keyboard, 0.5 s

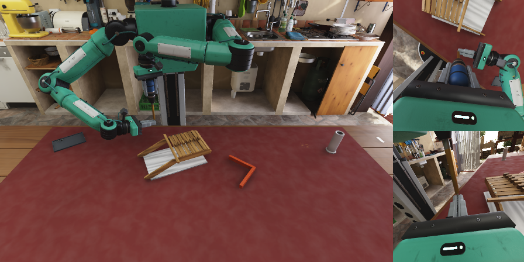R -213 586 855, 84 16 51, 52 0 -85, 1. L -203 421 860, 0 100 0, -85 -1 -52, 36. Base. Camera 700, 0 60 80, 100 -1 0

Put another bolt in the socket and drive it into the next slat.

R> x1 L> f4 x36
